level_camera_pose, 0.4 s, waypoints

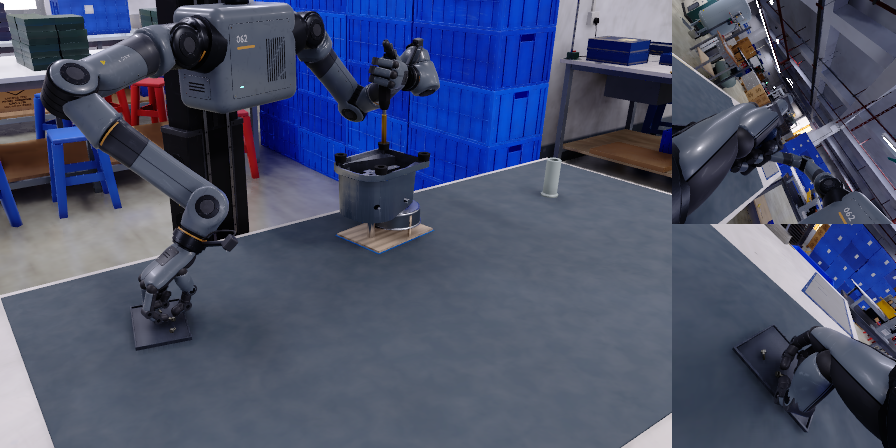R -311 606 993, 0 100 0, -81 0 -59, 1, tips 17 34 107, 25 59 109, 6 44 75, -13 40 67. L 57 211 1478, -96 -23 -13, -15 4 99, 0, tips 69 -94 79, 24 -33 67, 6 -30 61, -12 -30 56. Base. Camera 613, 0 39 92, 100 0 0
R422652498500600500419500441001t500500500i500500500m500500500r500500500 L514553620404477487485504599000t500500500i500500500m500500500r500500500 B500500500

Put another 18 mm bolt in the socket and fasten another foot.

R422653498500600500420500441001i501500500r500500499 L514552620403478487485504599000t498499500i500498496m500497498r500498498
